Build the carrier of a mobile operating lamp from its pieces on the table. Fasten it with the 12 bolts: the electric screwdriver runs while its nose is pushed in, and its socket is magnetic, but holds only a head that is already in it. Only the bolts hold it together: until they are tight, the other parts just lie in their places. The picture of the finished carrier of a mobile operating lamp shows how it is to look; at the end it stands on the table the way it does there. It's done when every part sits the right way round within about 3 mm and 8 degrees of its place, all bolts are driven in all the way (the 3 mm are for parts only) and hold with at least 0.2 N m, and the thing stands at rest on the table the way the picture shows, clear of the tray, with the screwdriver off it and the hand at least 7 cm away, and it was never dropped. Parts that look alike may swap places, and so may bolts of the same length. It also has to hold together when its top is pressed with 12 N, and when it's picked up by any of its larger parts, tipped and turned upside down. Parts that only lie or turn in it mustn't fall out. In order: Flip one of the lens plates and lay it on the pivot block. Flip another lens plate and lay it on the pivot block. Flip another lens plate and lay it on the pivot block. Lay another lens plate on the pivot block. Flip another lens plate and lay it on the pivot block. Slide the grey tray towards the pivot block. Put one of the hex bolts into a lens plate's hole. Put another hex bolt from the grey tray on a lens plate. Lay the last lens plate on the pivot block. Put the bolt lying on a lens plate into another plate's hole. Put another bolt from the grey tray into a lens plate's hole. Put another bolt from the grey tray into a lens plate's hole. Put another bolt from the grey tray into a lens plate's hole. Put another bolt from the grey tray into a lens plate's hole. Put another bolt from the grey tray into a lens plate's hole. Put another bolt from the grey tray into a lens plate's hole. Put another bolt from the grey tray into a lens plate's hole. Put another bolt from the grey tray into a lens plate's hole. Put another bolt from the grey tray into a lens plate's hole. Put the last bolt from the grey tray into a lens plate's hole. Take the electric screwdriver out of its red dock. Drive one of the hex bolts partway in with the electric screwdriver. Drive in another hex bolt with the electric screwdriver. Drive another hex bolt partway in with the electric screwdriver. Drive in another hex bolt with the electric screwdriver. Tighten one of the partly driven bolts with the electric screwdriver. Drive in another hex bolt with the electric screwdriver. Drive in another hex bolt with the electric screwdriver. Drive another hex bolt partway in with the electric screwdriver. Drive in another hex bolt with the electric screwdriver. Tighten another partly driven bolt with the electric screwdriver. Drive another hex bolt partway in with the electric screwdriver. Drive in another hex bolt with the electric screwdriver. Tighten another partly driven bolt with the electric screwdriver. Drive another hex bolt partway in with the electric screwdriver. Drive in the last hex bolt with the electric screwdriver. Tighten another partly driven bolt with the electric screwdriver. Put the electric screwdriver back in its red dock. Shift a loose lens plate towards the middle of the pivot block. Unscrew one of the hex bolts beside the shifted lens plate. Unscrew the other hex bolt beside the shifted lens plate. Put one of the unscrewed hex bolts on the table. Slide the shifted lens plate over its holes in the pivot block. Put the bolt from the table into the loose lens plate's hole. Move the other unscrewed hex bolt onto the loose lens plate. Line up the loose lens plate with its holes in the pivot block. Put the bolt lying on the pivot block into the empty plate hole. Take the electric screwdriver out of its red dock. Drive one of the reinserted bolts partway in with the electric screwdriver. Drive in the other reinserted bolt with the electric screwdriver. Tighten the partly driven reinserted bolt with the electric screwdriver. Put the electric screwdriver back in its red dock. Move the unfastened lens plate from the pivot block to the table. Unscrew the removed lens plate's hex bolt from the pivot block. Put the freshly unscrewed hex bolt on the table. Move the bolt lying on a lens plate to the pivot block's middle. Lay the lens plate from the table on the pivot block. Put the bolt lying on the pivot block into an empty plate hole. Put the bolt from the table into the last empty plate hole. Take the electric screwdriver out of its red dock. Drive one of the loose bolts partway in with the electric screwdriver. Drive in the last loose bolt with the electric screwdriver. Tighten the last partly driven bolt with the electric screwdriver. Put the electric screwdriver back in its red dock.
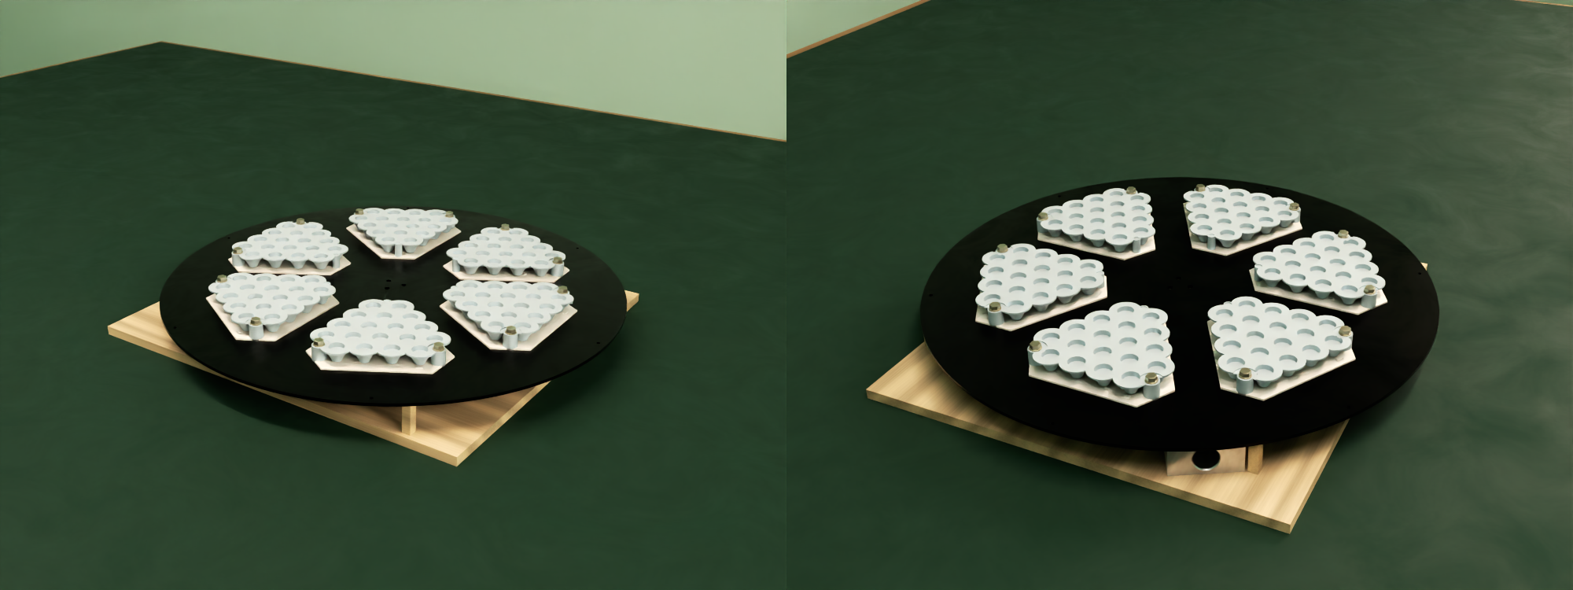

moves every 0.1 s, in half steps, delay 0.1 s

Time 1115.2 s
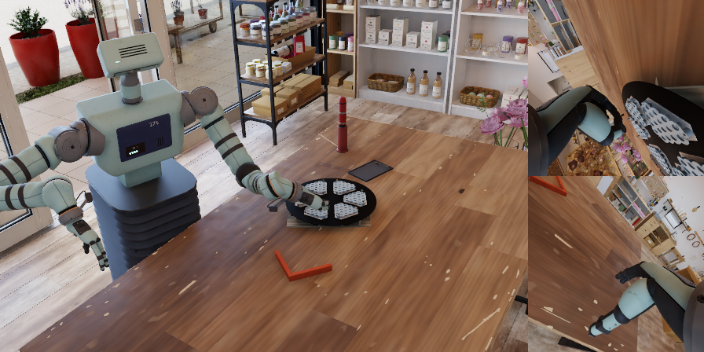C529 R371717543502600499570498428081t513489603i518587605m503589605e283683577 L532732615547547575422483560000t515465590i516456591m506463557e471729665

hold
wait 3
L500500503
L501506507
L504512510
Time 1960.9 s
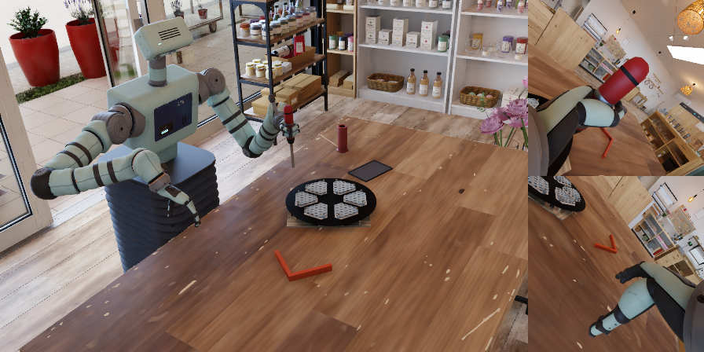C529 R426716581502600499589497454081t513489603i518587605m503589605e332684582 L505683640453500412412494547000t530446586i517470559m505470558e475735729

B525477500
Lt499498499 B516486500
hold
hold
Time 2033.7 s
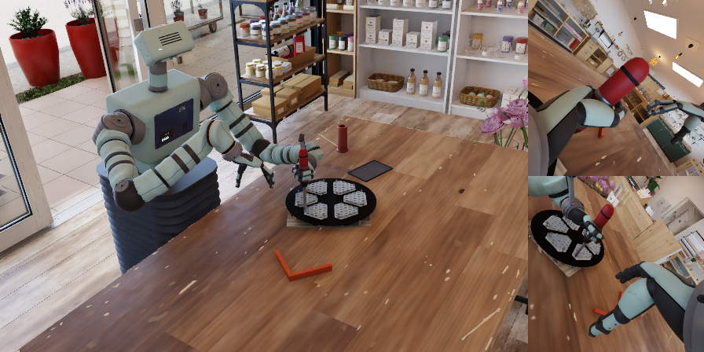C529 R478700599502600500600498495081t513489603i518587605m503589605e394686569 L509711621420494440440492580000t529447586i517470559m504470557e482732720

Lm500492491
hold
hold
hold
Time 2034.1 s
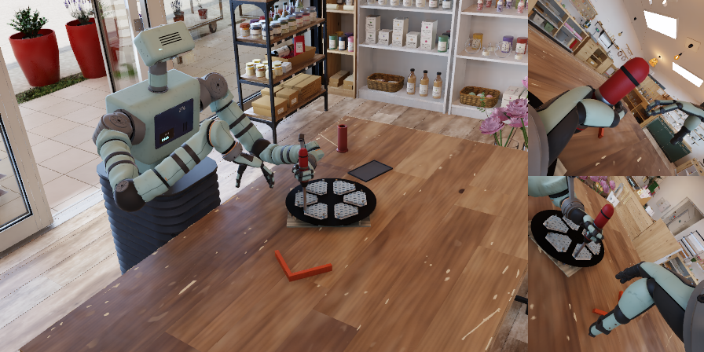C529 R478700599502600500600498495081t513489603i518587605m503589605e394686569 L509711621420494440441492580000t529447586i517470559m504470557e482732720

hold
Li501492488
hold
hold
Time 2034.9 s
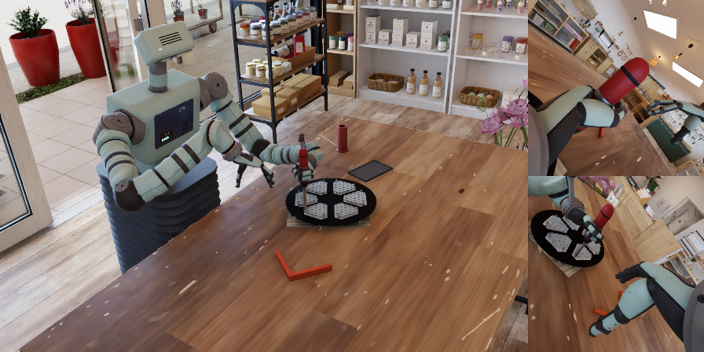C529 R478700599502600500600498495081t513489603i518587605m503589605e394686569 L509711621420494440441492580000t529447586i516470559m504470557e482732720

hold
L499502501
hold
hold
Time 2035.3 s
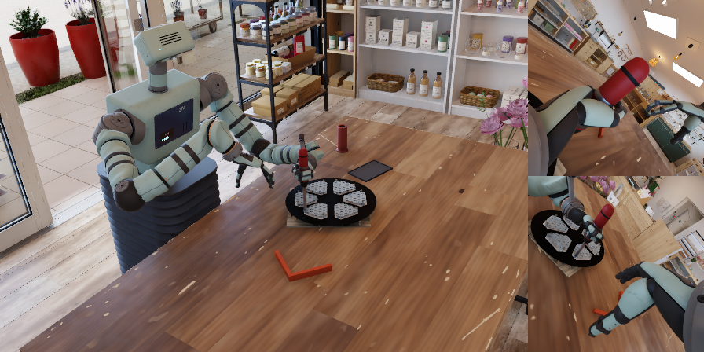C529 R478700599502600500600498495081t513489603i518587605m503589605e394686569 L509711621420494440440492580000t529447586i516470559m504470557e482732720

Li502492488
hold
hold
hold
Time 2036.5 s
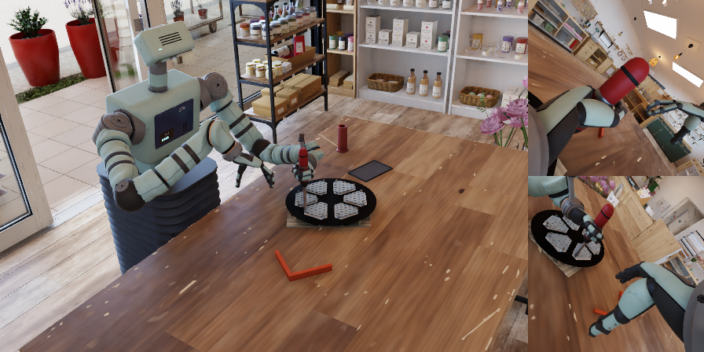C529 R478700599502600500600498495081t513489603i518587605m503589605e394686569 L509711621420494440440492580000t529447586i517470559m505470558e482732720

hold
hold
hold
Li501492488
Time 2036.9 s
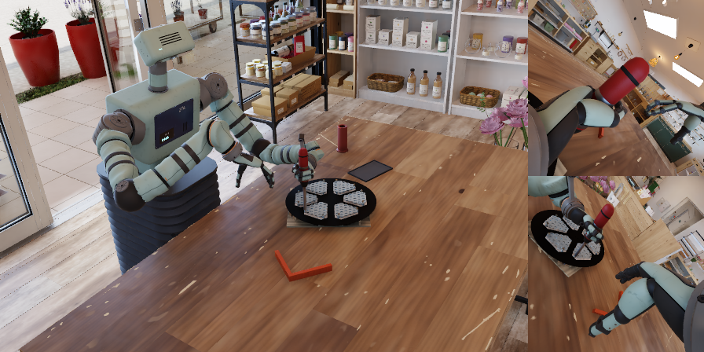C529 R478700599502600500600498496081t513489603i518587605m503589605e394686569 L509711621420494440440492580000t529447586i517470559m505470557e482732720

Lm500492491
hold
hold
hold
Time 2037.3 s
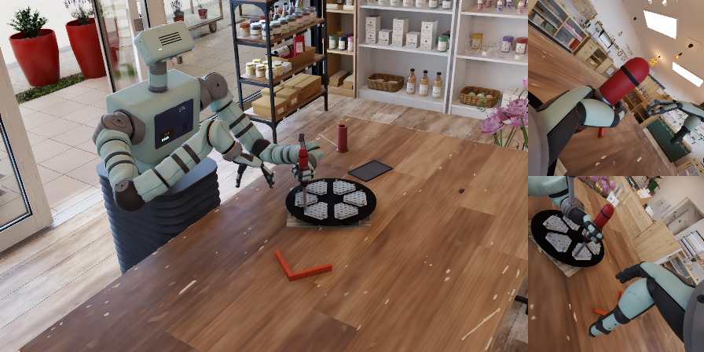C529 R478700599502600500600498495081t513489603i518587605m503589605e394686569 L509711621420494440440492580000t529447586i516470559m505470557e482732720

hold
hold
hold
hold
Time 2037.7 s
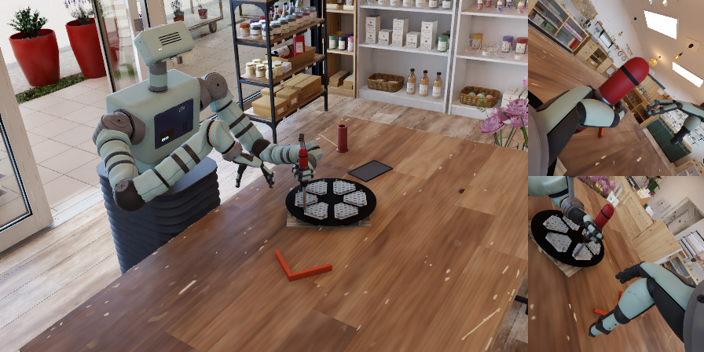C529 R478700599502600500600498495081t513489603i518587605m503589605e394686569 L509711621420494440440492580000t529447586i516470559m505470557e482732720

hold
hold
hold
hold
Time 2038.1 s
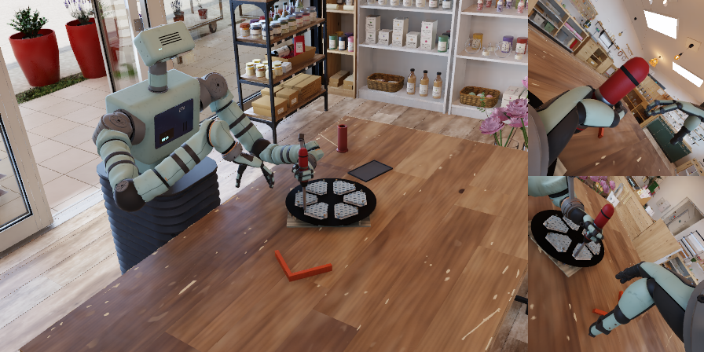C529 R478700599502600500600498495081t513489603i518587605m503589605e394686569 L509711621420494440440492580000t529447586i516470559m505470557e482732720

hold
hold
Lm500492491
hold
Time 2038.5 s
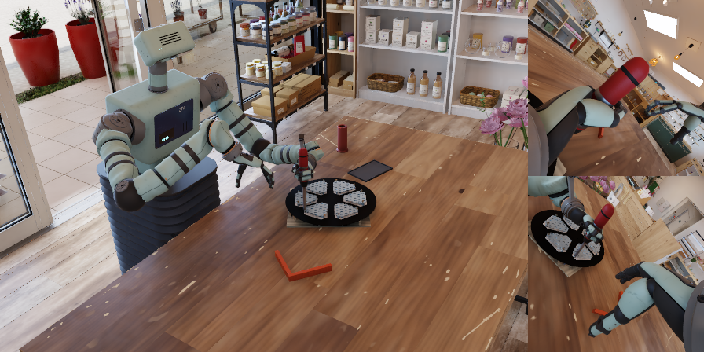C529 R478700599502600500600498496081t513489603i518587605m503589605e394686569 L509711621420494440440492580000t529447586i516470559m505470557e482732720

hold
hold
hold
hold
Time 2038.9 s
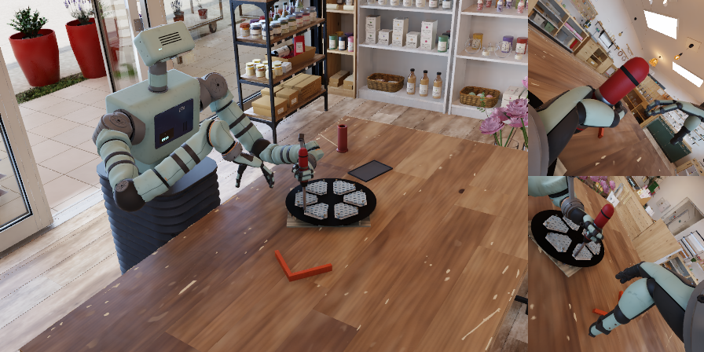C529 R478700599502600500600498495081t513489603i518587605m503589605e394686569 L509711621420494440440492580000t529447586i516470559m505470557e482732720

hold
hold
hold
hold
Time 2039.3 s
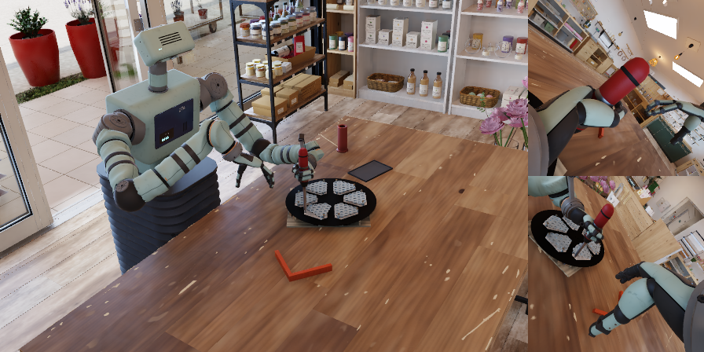C529 R478700599502600500600498495081t513489603i518587605m503589605e394686569 L509711621420494440440492580000t529447586i516470559m505470557e482732720

hold
Li502492488
hold
hold
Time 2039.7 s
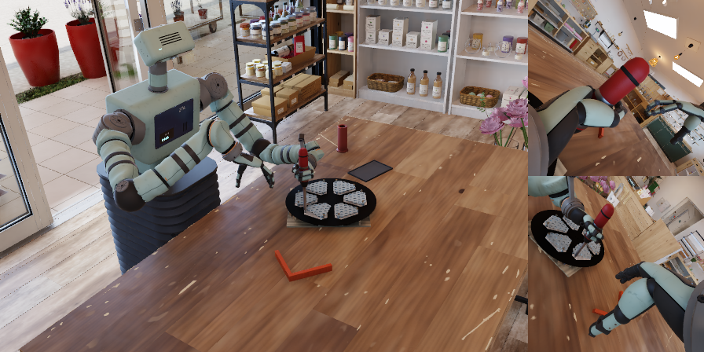C529 R478700599502600500600498496081t513489603i518587605m503589605e394686569 L509711621420494440440492580000t529447586i517470559m505470557e482732720

hold
hold
L499502501
L499500501
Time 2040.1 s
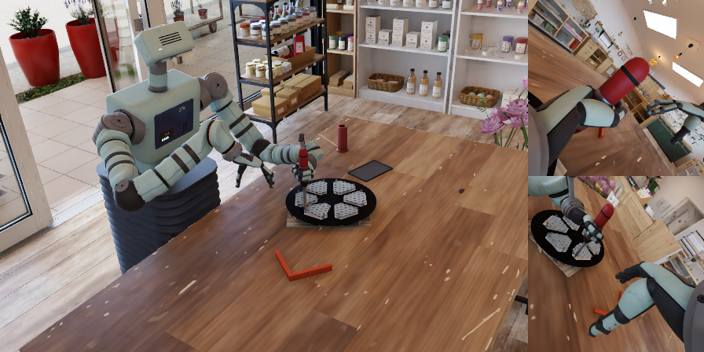C529 R478700599502600500600498495081t513489603i518587605m503589605e394686569 L509711621420494440440492580000t529447586i517470559m505470557e482732720

L497496503
L497490503
L499482501500500500500
L501474499
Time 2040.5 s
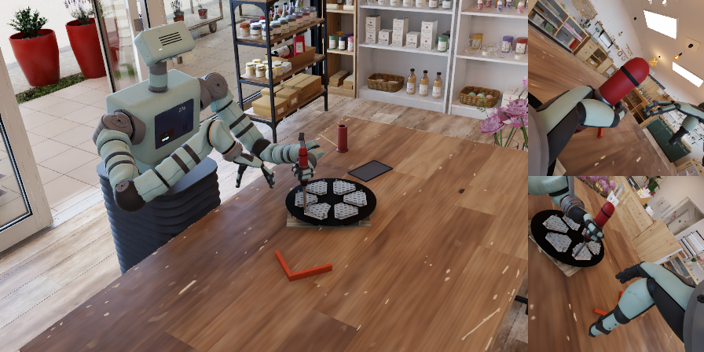C529 R478700598502600500600498496081t513489603i518587605m503589605e394687569 L509709621420494440441492580000t529447586i517470559m504470557e483732721

L504470496500498500500
L517476486500492503500
L534484472499486501500
L547490462500482500500
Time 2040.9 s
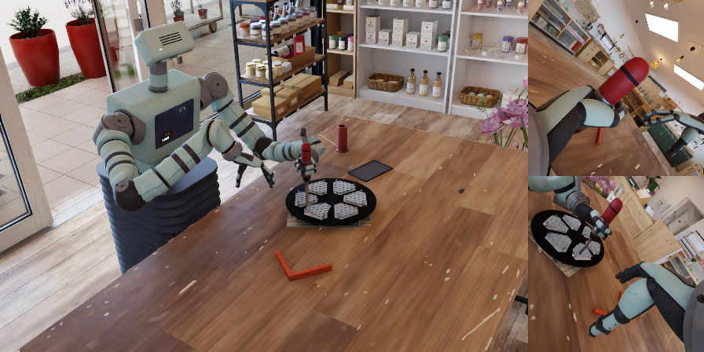C529 R478700599502600500600498495081t513489603i518587605m503589605e394686569 L514705617424493436436492577000t529447586i517470559m504470557e485729717

L553492460501480499500
L544500468501484499500
L527506479501488499500
L511508489
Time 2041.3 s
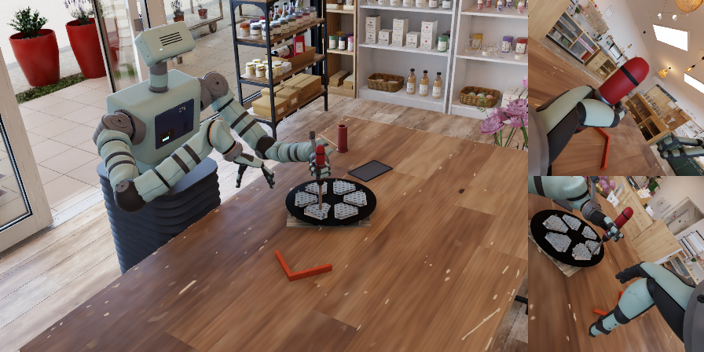C529 R478700598502600500600498496081t513489603i518587605m503589605e394686569 L524705610431493428429491569000t529447586i517470559m504470557e487725711

L501506499
hold
hold
hold
Li501492488
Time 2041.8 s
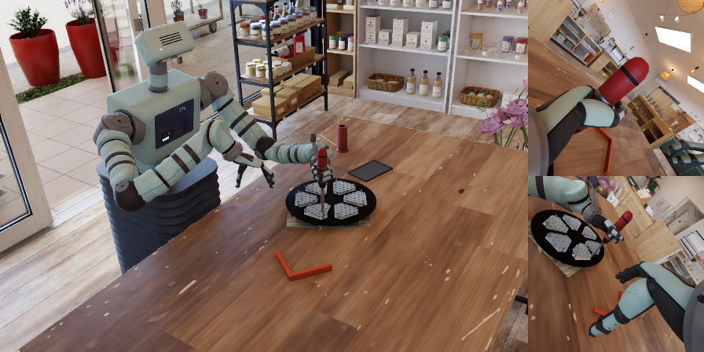C529 R478700598502600500600498495081t513489603i518587605m503589605e394686569 L524707609432494427428491569000t529447586i516470559m504470557e486726711

L499496501
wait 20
Li502492488
hold
hold
hold
hold
hold
hold
hold
Lm501492491
hold
hold
hold
hold
hold
hold
hold
hold
Lm500492491
hold
hold
hold
hold
hold
hold
hold
hold
hold
hold
hold
hold
hold
hold
hold
Li501491489
hold
hold
hold
hold
hold
hold
hold
hold
Li502492488
hold
hold
hold
hold
hold
hold
hold
hold
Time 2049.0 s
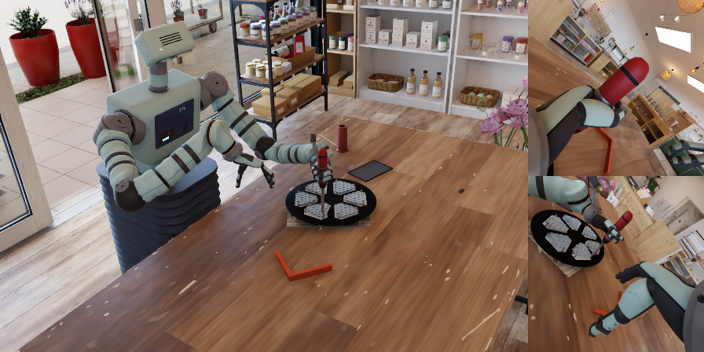C529 R478700598502600500600498495081t513489603i518587605m503589605e394686569 L524707609432494427428491569000t529447586i516470559m505470557e486726710

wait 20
Li501492488
hold
hold
hold
hold
hold
hold
hold
hold
hold
L497492503
L497484503i502492488
L497472500
L497458500
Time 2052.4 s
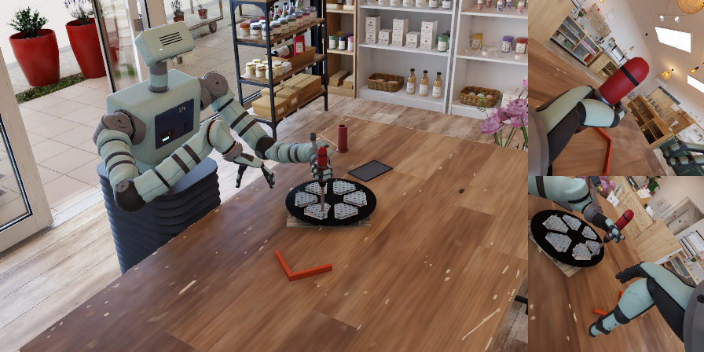C529 R478700598502600500600498496081t513489603i518587605m503589605e394686569 L524704609432494427428491569000t529447586i517470559m505470557e487725711

L500452503
L500454508
L498460518499496499500
L498468533499494499500e501506518
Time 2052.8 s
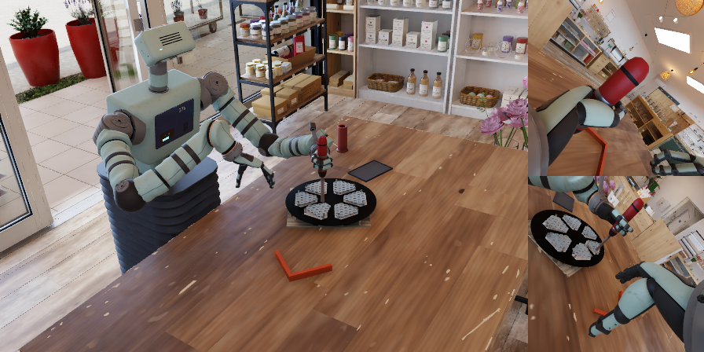C529 R478700598502600500600498496081t513489603i518587605m503589605e394686569 L524695611433494426427492567000t529447586i517470559m505470557e490723713

L501476547500492500500
L505484559500490500500
L504484567501490499500
L502482568501490499500
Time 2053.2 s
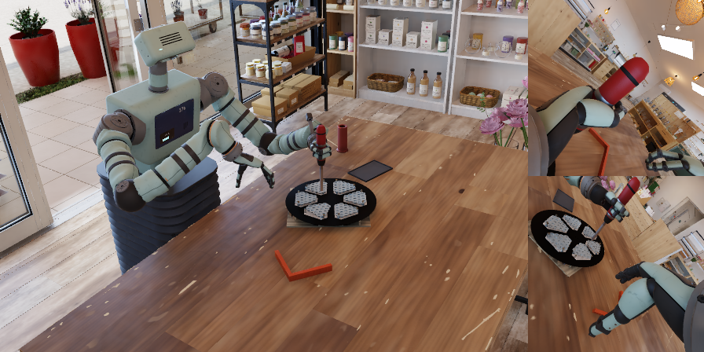C529 R478700598502600500600498496081t513489603i518587605m503589605e394686569 L525692623439494421422491562000t529447586i517470559m505470557e490726723

L501482569499490499500
L501482569499490499500
L499484568500492500500e490510547
L501486566500492500500
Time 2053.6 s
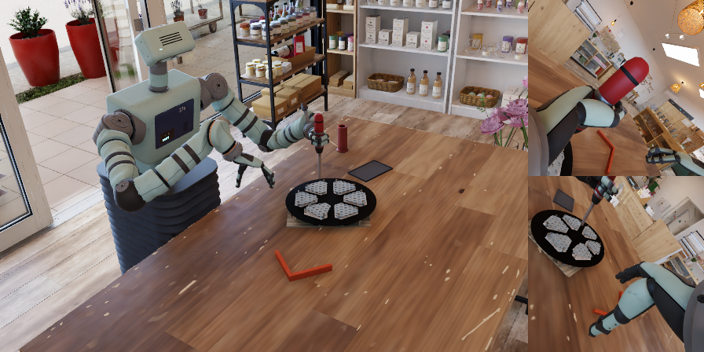C529 R478700599502600500600498496081t513489603i518587605m503589605e394686569 L526689638445494416417492555000t529447586i517470559m505470557e488729735

L501488564500490500500
L502486562500490500500
L502486554500492500500
L501490538
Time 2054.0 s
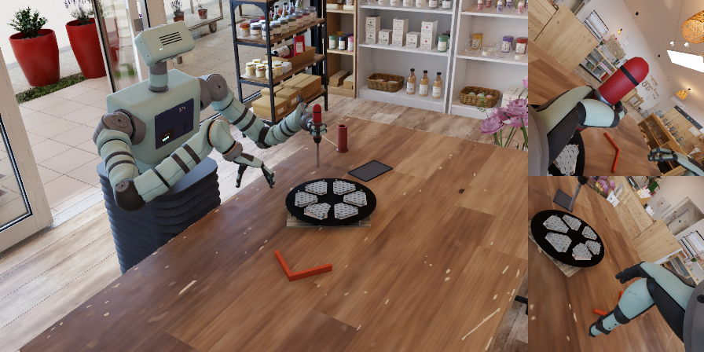C529 R478700599502600500600498496081t513489603i518587605m503589605e394686569 L527686651452493412413491548000t529447586i517470559m505470557e485730746

L500492523501498499500
hold
hold
hold
hold
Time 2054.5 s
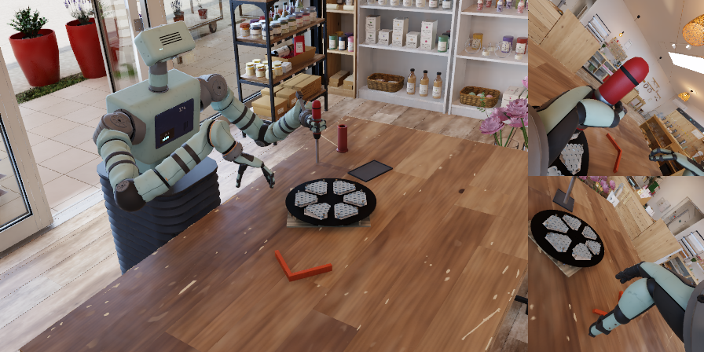C529 R478700599502600500600498496081t513489603i518587605m503589605e394686569 L527686654453494412412491547000t529447586i517470559m505470557e485730748

hold
Li501492488
hold
hold
hold
hold
hold
hold
hold
hold
hold
Li502492488
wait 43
Li501492488
hold
hold
hold
hold
hold
hold
hold
hold
hold
hold
hold
hold
hold
hold
hold
hold
hold
hold
hold
Li502492489
hold
hold
hold
hold
hold
hold
hold
hold
hold
hold
hold
hold
hold
hold
hold
hold
hold
hold
hold
hold
hold
hold
hold
hold
hold
hold
hold
Lm500492491
hold
hold
hold
hold
hold
hold
hold
hold
hold
hold
Li501492488
hold
hold
hold
hold
hold
hold
hold
hold
hold
hold
hold
Lm501492491
Li502492488
hold
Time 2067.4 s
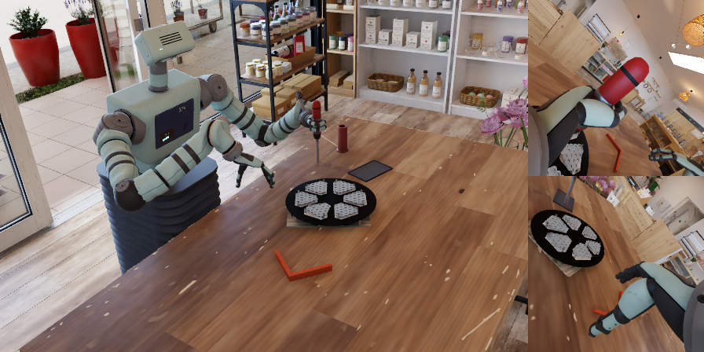C529 R478700599502600500600498496081t513489603i518587605m503589605e394686569 L527686654453494412412491547000t529447586i516470559m505470557e485730748

hold
hold
hold
hold
hold
hold
hold
hold
hold
hold
hold
Lm500492491
hold
hold
hold
hold
hold
hold
hold
hold
hold
hold
hold
Li501491489
hold
hold
hold
hold
hold
hold
hold
Li502492488
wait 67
L496496499
L492500489
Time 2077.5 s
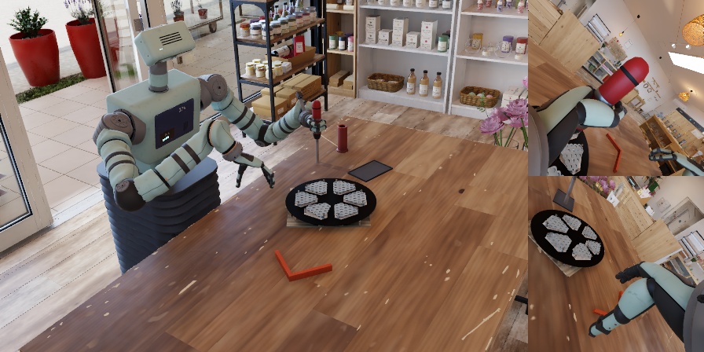C529 R478700599502600500600498495081t513489603i518587605m503589605e394686569 L527686654453494412412491547000t529447586i517470559m505470557e485730748

L486504477
L479510459
L474516445e486518449
L472522435
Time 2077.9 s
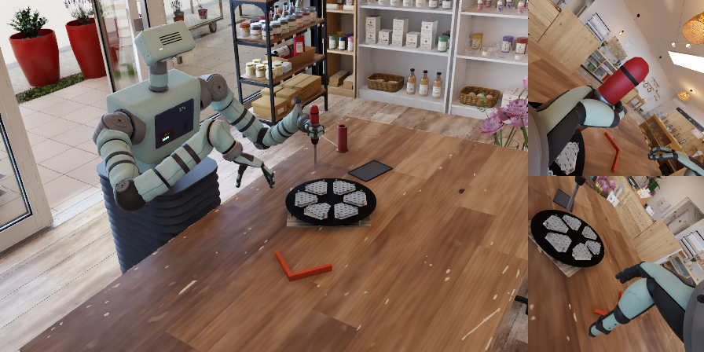C529 R478700599502600500600498495081t513489603i518587605m503589605e394686569 L523689645453494412412491548000t529447586i517470559m505470557e483732741

L472524432
L472522432
L472520432
L472518435
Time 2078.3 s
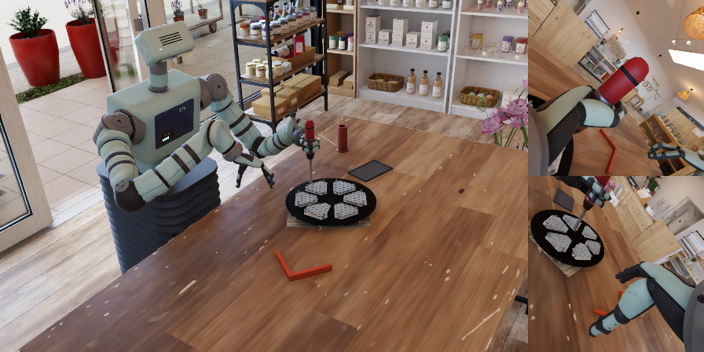C529 R478700599502600500600498495081t513489603i518587605m503589605e394686569 L518695629453494412413492548000t529447586i517470559m505470557e479735729

L472518437m501491492
L476518453
L482524470
L489526486
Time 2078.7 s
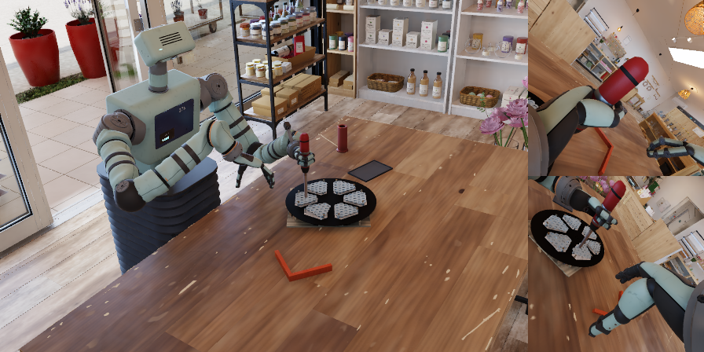C529 R478700598502600500600498495081t513489603i518587605m503589605e394686569 L513701618453494412413492548000t529447586i517470559m505470558e475737721

L496524499e486508497
L500518503m500492491
L499508504
L497502503
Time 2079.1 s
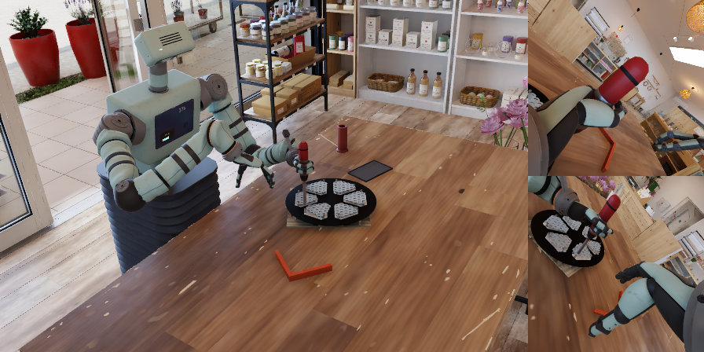C529 R478700598502600500600498496081t513489603i518587605m503589605e394686569 L513705618453494412412491547000t529447586i517470559m505470557e473738722

hold
hold
hold
hold
hold
hold
Lm500492491
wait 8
Li501491489
hold
hold
hold
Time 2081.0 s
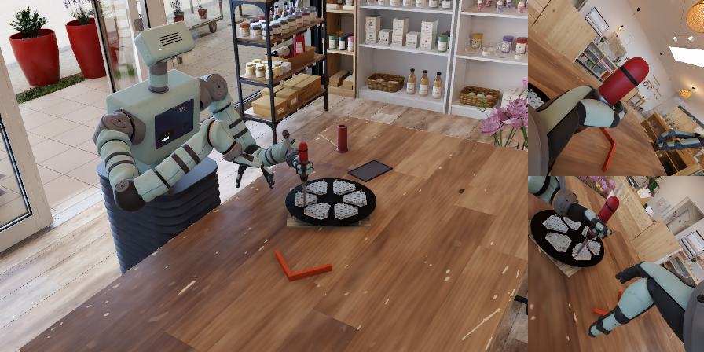C529 R478700598502600500600498495081t513489603i518587605m503589605e394686569 L513706618453494412412491547000t529447586i517470559m505470557e473738722

hold
hold
Li502492489
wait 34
Lm501492491
hold
hold
hold
hold
hold
Li502492488m500492491
hold
L497496503500508500500
L496496504500516500500
L494498506501522499500
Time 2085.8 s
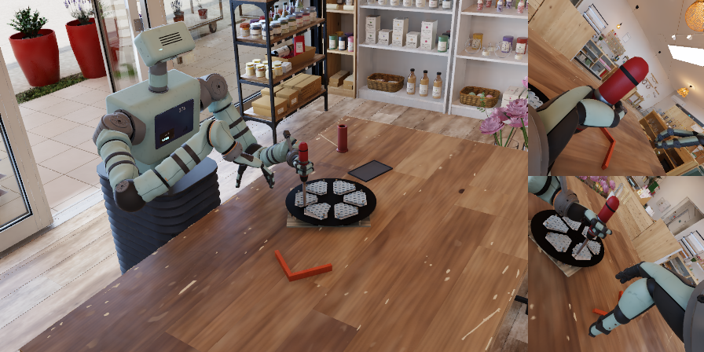C529 R478700598502600500600498496081t513489603i518587605m503589605e394686569 L512706618448493415415491553000t529447586i517470559m505470557e476737723

L494498508501528499500
L494498511500532500500
L491496511500532500500
L491496511501532499500
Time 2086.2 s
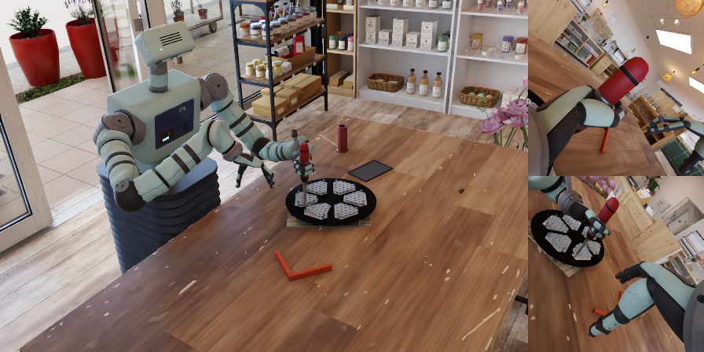C529 R478700599502600500600498496081t513489603i518587605m503589605e394686569 L510706619430493429429491570000t529447586i517470559m505470557e484732726

L493494510501532499500
L494494508500526500500
L496496507500518500500
hold
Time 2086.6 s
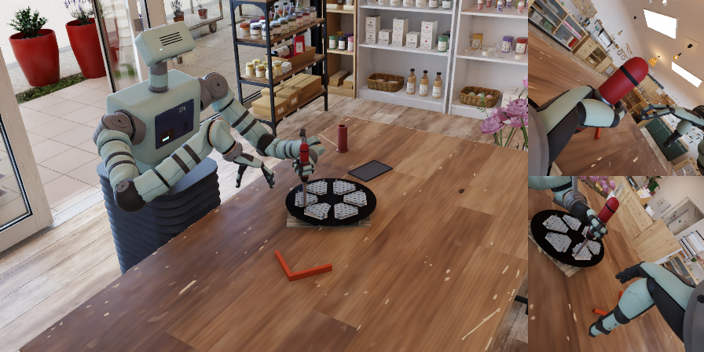C529 R478700598502600500600498495081t513489603i518587605m503589605e394686569 L509706621418493443444491582000t529447586i517470559m505470557e488728724

L497494503500502497500
hold
L499496501i501492489
hold
hold
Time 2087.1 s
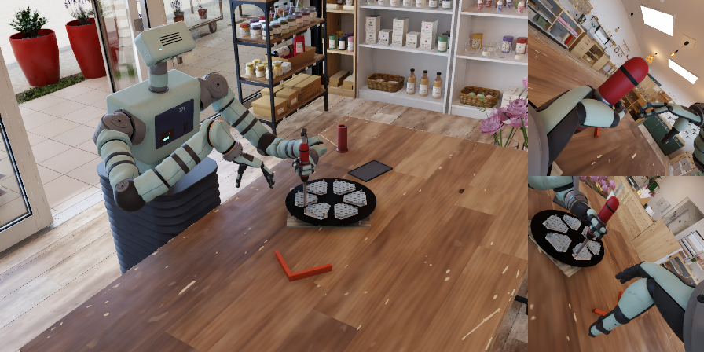C529 R478700598502600500600498495081t513489603i518587605m503589605e394686569 L509706621417494444445492583000t529447586i516470559m505470557e488728723

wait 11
Lm500491492
hold
hold
hold
hold
hold
hold
hold
Lm500492491
hold
hold
hold
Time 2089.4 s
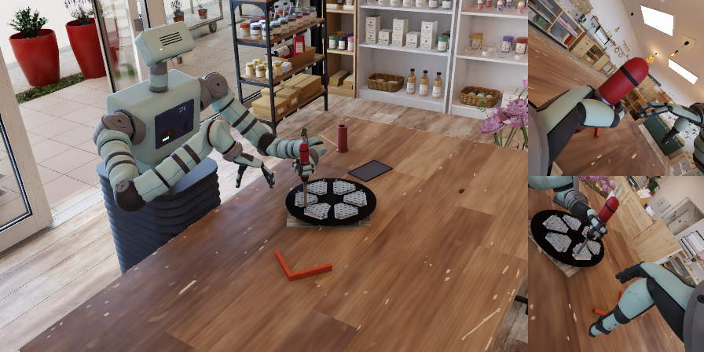C529 R478700598502600500600498495081t513489603i518587605m503589605e394686569 L509706621417494444445492583000t529447586i517470559m504470557e488728723

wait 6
Li502492489
hold
hold
Lm501492491
hold
L499498501
L499502501
L496504501
L496504501
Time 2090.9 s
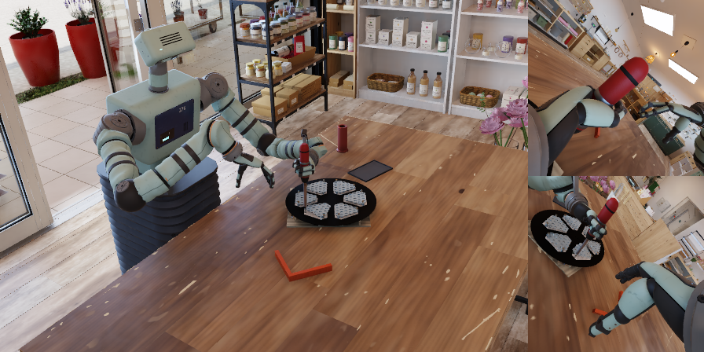C529 R478700598502600500600498496081t513489603i518587605m503589605e394686569 L509707621417494444445492583000t529447586i517470559m505470557e488728723

L496504501
L496504501
L496502501
L496500501
